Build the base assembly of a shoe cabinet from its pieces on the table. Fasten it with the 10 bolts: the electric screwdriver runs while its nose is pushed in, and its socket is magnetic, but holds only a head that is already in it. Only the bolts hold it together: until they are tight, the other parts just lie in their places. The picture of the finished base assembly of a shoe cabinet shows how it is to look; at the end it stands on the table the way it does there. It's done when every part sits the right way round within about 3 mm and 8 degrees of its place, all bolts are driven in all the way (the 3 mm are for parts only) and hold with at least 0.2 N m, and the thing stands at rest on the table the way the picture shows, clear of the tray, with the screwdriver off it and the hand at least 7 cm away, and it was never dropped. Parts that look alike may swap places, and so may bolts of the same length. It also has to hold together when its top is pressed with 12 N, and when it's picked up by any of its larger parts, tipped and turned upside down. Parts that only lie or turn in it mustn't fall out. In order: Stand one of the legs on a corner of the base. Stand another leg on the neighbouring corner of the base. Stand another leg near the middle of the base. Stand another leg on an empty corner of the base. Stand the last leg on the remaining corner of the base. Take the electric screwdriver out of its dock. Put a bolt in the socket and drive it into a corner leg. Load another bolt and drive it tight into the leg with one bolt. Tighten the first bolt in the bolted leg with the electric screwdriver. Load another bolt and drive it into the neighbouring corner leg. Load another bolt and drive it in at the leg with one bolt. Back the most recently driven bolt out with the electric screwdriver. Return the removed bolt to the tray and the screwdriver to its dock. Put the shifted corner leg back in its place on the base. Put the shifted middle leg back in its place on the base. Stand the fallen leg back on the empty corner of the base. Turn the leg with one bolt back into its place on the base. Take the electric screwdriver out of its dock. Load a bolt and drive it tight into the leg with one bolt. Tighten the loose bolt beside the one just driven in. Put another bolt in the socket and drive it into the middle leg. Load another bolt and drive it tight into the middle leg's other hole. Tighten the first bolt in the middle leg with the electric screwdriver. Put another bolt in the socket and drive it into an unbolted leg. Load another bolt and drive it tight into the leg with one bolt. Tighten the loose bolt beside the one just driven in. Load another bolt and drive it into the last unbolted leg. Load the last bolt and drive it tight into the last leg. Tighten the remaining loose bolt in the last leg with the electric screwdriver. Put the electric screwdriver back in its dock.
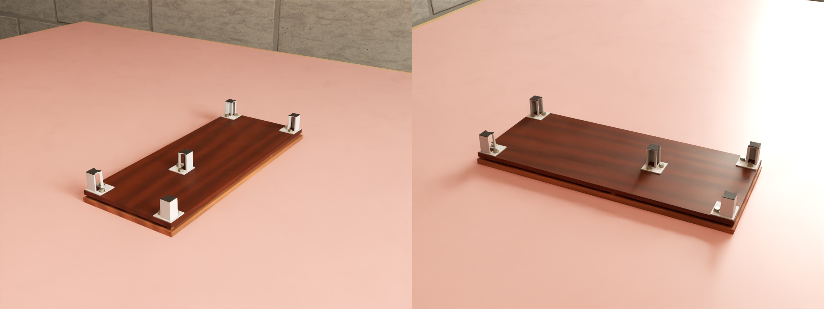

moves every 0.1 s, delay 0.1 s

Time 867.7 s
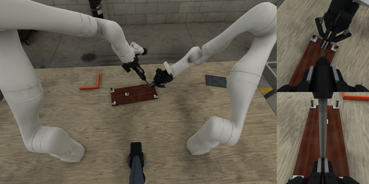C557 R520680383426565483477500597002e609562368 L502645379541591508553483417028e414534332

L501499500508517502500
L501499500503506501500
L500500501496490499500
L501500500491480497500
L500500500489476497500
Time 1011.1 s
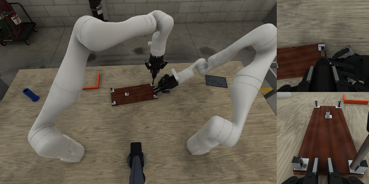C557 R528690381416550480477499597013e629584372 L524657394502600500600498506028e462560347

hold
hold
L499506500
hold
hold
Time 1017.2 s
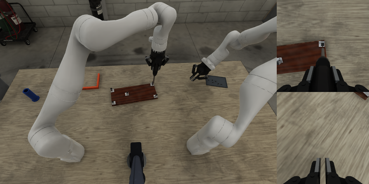C557 R594681398459591491436478574008e625554350 L524648393501600500600499506028e463558345

R555500515508486484500
R554501515507486484500
R552501515506486484500
R546503514505488486500
R538508511504490488500e507506502
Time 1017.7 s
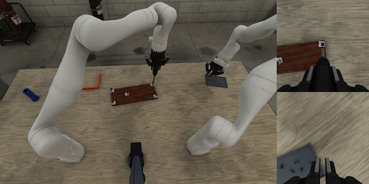C557 R623681406487599497415490552008e623552349 L524648393501600500600499506028e462558345

R526514507502492491500e514510502
R515518505501496495500e515512503
R506517503501498497500e512511503
R501514501
R499508501
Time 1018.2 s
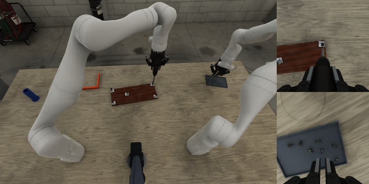C557 R637688409500600500409500542008e629557350 L524648393501600500600499506028e462558345

hold
hold
hold
hold
hold
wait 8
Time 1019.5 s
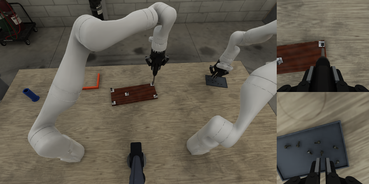C557 R636690409501600500409501542008e630558351 L524648393501600500600499506028e463558345

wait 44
R500502500500501500500
R501504500500503500500
R501507499500504501500
R501509500500505500500
R501509500
R499507500500501500500
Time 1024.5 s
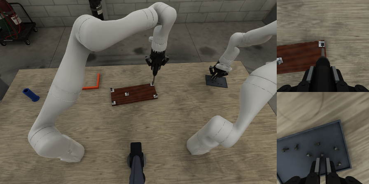C557 R637692409501600500412500547008e630559352 L524648393501600500600499506028e462558345

hold
R500502500
R500502500500500500495
hold
hold
R500502500500500500495
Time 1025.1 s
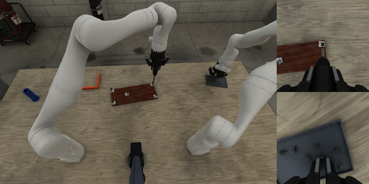C557 R637694409501600500412501548005e630560353 L524648393501600500600499506028e463558345

R500499499
hold
R500502500
hold
hold
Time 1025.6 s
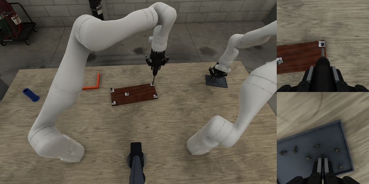C557 R637694409501600500412501548002e630560353 L524648393501600500600499506028e462558345

hold
hold
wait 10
R500499500 L497498499500501499500
R500496500 L494496497500504498500
R498490500 L487490494502507495500
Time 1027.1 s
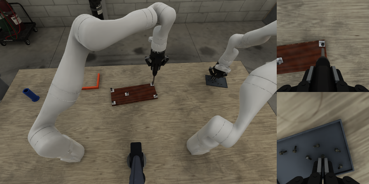C557 R637694409501600500412501548002e630560353 L524648393502600500600498505028e462558345

R497485500500501501500 L480485490503511492500
R490483498499503502500 L473481487504514489500
R483483495499504504500 L469480485504516488500
R468487492498506507500 L468480484505517488500
R457491491497509509500 L470481485506517489500e444474478
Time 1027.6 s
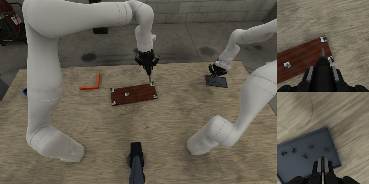C557 R631686408497600500414497552002e629556349 L511641387519598504596482481028e441541337

R449495489496511511500 L473483485506515490500
R449495489496511511500 L476484487506513490500
R450495488495511512500 L481488489505511492500
R447496487494511512500 L486495491504509494500
R445496486494511512500 L493503493503507495500
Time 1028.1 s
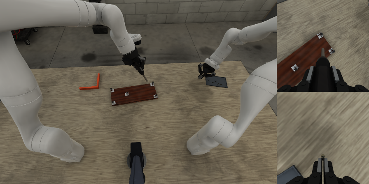C557 R601683401475597494430486570002e626553348 L498633379538592508583469454028e414529323

R444495487494511512500 L498508497502504497500
R445495487493511512500 L501510499501502499500
R444495486492511512500 L503509500500501500500
R444495486492511512500 L503506501
R444495488492510512500
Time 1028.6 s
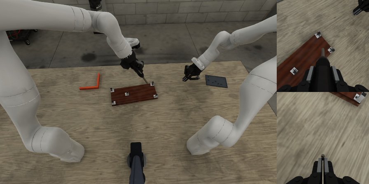C557 R575680395456589489447484583002e625553350 L498638379541591508580468449028e413530324

R444496488491510511500
R443497488491510511500
R445496488491510511500e498511514
R445494487490509511500
R447496487490508510500
